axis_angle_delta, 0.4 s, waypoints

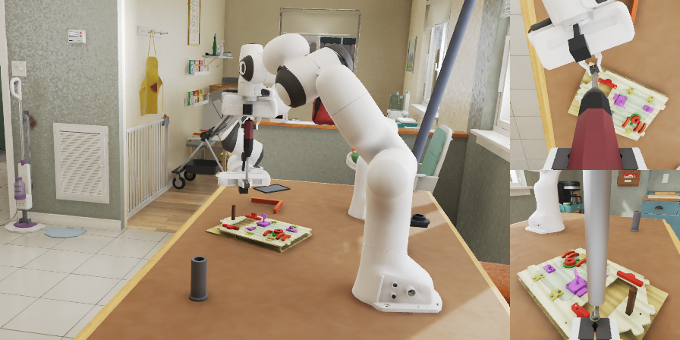R 519 -185 126, -34 94 -10, 94 34 0, 2. L 516 -172 353, 0 -2 -100, -100 0 0, 34. Camera 208 1623 590, 15 -96 -22, -99 -16 4

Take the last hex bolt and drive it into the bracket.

right position: 0.0 0.0 0.3; rotation: 0.94 0.11 0.33 0.5; gripper: 0.0
left position: 0.0 0.0 -0.9; rotation: 0.75 0.60 -0.29 0.3; gripper: 0.0
